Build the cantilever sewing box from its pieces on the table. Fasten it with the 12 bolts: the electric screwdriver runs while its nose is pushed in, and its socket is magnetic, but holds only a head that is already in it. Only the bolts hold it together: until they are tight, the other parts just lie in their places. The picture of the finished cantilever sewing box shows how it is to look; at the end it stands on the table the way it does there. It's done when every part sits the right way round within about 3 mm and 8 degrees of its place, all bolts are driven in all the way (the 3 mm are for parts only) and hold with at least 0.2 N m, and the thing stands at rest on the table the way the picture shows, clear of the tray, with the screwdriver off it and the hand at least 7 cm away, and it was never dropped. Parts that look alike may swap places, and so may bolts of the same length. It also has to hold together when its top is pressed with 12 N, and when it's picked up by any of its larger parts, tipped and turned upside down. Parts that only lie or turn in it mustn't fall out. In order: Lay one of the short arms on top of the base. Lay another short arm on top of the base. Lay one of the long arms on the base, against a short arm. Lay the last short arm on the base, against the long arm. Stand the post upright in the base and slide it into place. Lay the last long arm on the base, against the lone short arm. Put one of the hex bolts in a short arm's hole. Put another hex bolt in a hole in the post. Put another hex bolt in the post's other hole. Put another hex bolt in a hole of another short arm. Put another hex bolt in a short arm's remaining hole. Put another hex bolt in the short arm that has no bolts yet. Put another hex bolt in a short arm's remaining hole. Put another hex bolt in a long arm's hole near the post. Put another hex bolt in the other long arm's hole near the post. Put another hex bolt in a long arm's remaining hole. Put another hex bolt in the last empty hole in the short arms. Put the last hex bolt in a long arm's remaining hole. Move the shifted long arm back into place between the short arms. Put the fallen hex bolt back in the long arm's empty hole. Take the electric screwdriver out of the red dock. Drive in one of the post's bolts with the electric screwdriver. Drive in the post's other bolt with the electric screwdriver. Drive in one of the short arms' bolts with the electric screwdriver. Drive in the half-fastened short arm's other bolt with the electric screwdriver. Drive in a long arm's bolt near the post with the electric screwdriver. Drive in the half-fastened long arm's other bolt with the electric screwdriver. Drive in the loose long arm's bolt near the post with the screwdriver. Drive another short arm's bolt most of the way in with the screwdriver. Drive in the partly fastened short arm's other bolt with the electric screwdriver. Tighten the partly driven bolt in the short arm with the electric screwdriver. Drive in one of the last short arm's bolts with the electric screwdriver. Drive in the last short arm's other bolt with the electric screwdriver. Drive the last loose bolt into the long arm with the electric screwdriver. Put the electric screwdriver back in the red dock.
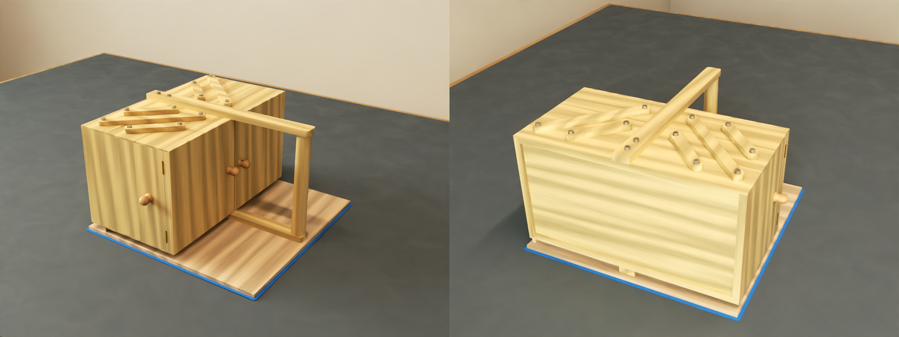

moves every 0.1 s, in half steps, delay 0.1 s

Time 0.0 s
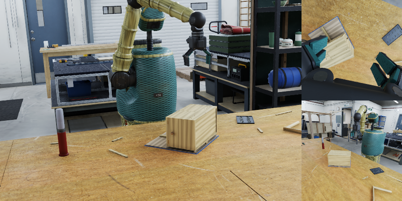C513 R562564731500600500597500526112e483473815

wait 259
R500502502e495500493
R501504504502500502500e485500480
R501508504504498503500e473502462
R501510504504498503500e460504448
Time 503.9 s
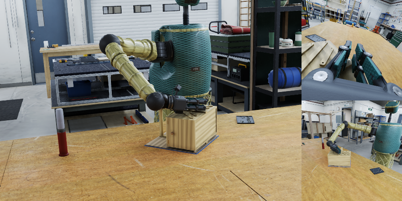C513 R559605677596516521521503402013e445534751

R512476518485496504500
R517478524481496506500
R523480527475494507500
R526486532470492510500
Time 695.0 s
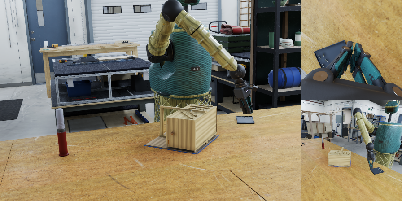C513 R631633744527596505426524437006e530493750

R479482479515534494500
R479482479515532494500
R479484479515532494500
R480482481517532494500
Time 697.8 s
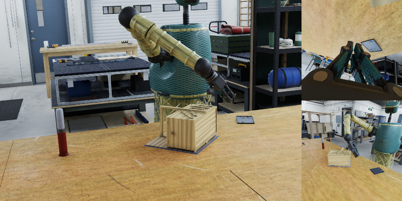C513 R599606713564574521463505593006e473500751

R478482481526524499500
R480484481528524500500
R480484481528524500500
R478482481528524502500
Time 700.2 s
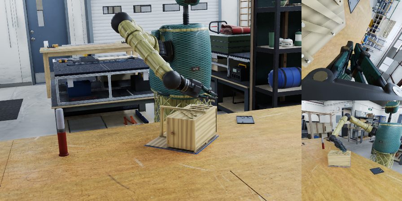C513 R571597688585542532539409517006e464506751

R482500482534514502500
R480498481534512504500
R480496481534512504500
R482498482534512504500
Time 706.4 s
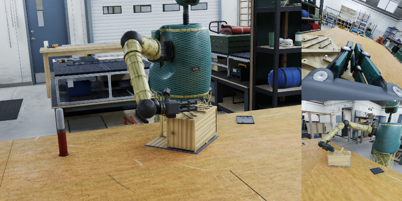C513 R546602662593506537538495408006e476531739

R502510500
R500504502
hold
hold
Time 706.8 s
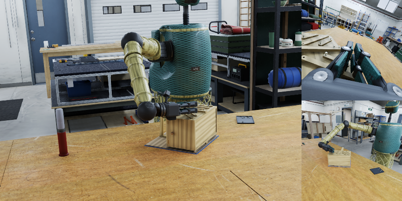C513 R546604662593506537538495407006e476532738

hold
R502500500
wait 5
R502500500
R502502500
hold
R500502500
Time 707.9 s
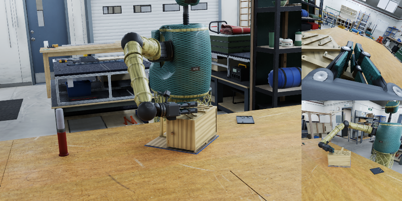C513 R546604661593506537538495407006e476533738

hold
R502502500
R502502502
hold
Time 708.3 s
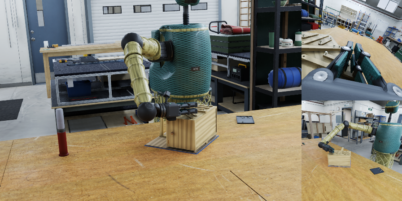C513 R546605661593506537538495408006e476533738

hold
hold
hold
hold
Re488510502
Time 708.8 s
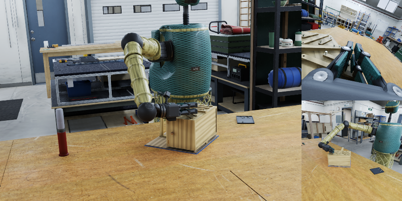C513 R546605662593506537538495407006e476533738

hold
hold
hold
hold
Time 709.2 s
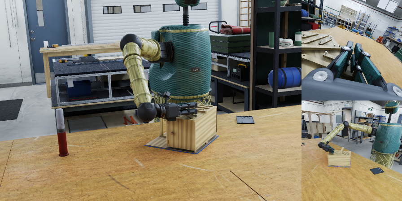C513 R546605662593506537538495408006e475534739

R502500500
R500502500
R500506500
R502506500
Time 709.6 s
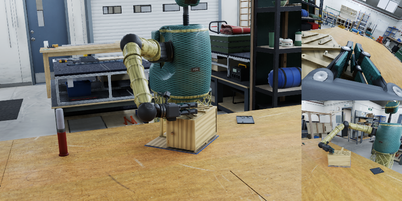C513 R546605661593506537538495407006e475534739

R502506500
R502504500
hold
R502502500
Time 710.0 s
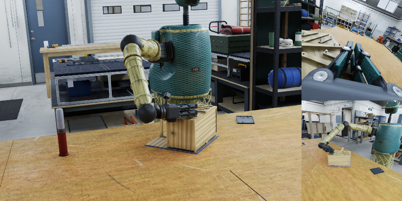C513 R546606661593506537538495408006e475535738

hold
R502502500
R502502502
hold
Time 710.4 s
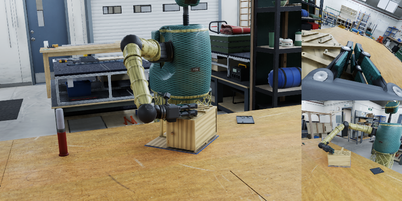C513 R546606662593506537538495408006e475536738

R502500502
R500500502
R500500500
R500502500
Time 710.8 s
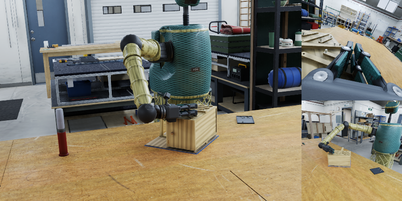C513 R546606662593506537538494407006e475535738

hold
R502500498
hold
hold
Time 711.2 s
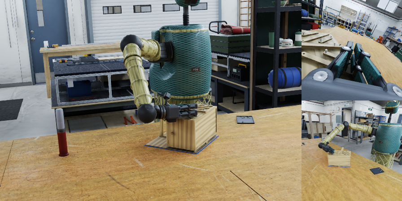C513 R546606662593506537538495408006e475536738

R502502500
hold
R502500500
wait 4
Re467522506
hold
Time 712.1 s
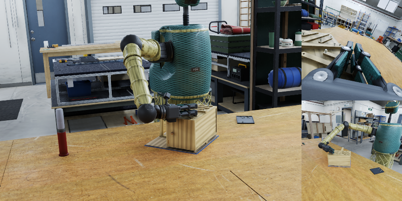C513 R546606662593506537538495408006e475535738

hold
hold
R502500500
R502500500500500500500
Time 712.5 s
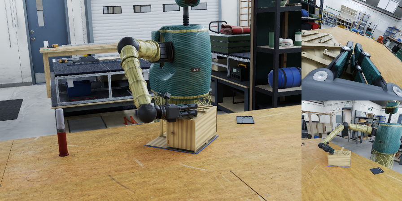C513 R546606662593506537538495408006e471538739

hold
hold
hold
hold
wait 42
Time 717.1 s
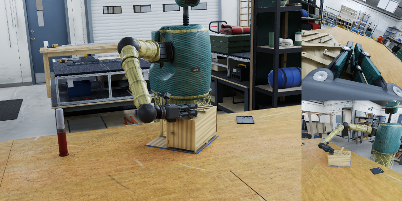C513 R546606661593506538538495408006e471538739

hold
hold
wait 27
R502500500500500500507
hold
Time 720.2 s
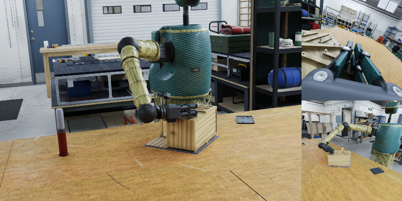C513 R546606661593506538538495408006e471538739

hold
R500498502
hold
hold
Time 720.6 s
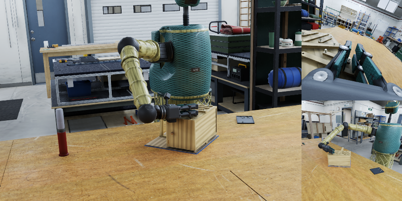C513 R546607661593506538538495408013e471538739

R502496500
R502492500
R504486503498500500500
R505480507494500499500
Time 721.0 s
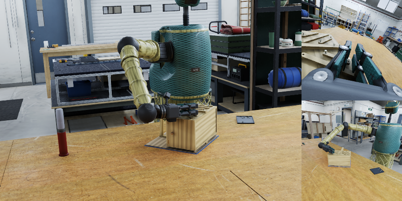C513 R546606661593506537538495408013e471538739

R507474509488498498500
R509470509482498500500
R513472512476498499500
R514476518470498496500
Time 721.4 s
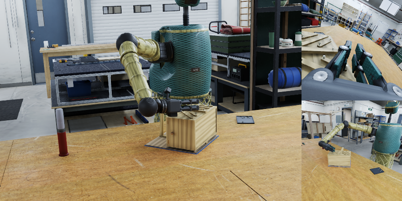C513 R548600663592509538539485409013e469533741

R515484520466498496500
R520488519464496497500
R524492519464496497500
R523494521464494497500
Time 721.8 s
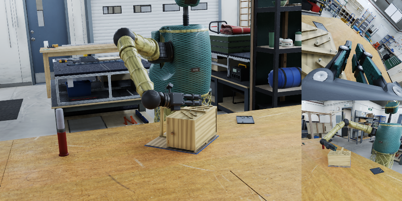C513 R552597667592515537540461417013e466526743

R519496523462494497500
R517498522462494497500
R519500523464492497500
R521498521464492497500
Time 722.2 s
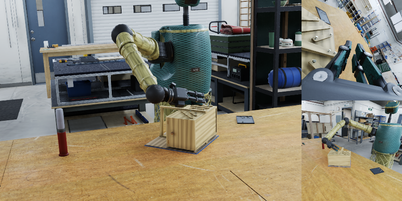C513 R556597672591523535542439432013e463522746

R521498521464492497500
R519498521464492497500
R519496521464490497500
R517498520464490497500
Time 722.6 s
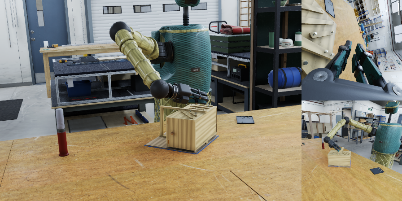C513 R560597676589530534543423454013e461518748

R517498522464490497500
R519498523464488497500
R519500521464488497500
R519502521466488500500
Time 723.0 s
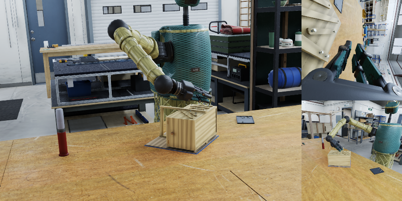C513 R564596681587537532544413480013e458515750

R517500522466488500500
R519498523466486498500
R519500523466484498500
R519502521466484500500
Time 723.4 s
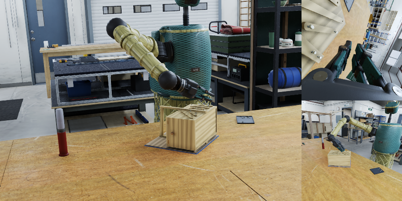C513 R568597685585543530543410507013e456513752

R519500521466486500504
R521498521466486500500
R521498521466484500500
R521498521468482500500
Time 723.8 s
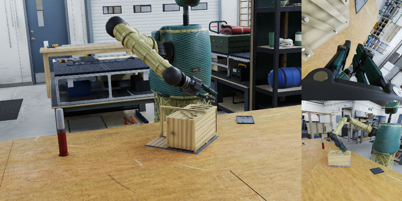C513 R572597689582550528540415535017e456511753

R521500523468482500500
R521500525468482500500
R519498525468482500500
R519498523468480500500
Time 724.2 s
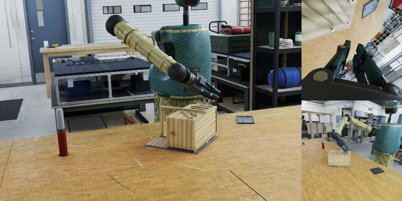C513 R577597694579556526533426559017e455509754

R519498521470480500500
R519498521470480500500
R519498521470478500500
R519500521469478502500
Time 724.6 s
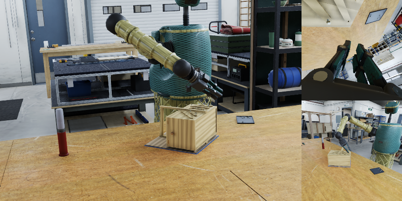C513 R581597699575562523523443579017e456507755

R519502521469478502500
R519500521470478500500
R519502521472478500503
R517506520471476502500
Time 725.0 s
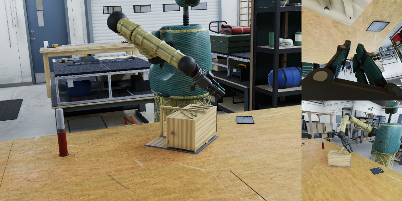C513 R585597703571567521508462592017e457505756

R519512521471476502500
R519514521471476502500
R520516519471476502500
R521518521473474503500
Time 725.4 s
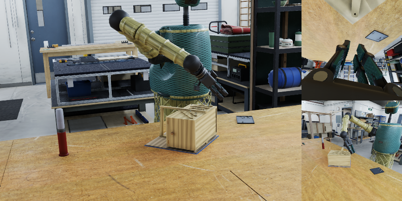C513 R588600707566573519492483598020e460503755

R523518521473474503500
R521518521473474503500
R519516523473474503500
R519518525475474503500
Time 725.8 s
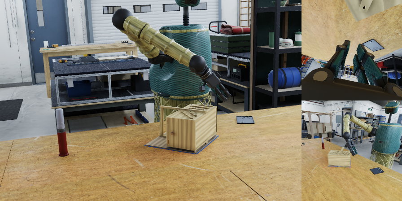C513 R593604712561577516473502596020e465502754

R519518523475474505500
R519518521475472505500
R519516521475472505507
R519516521477472505500
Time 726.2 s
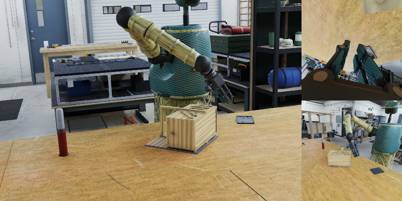C513 R597608716556582514453518587021e470499753

R519516521477472505500
R521518523477470505500
R521518521477470505500
R521516521479470505500
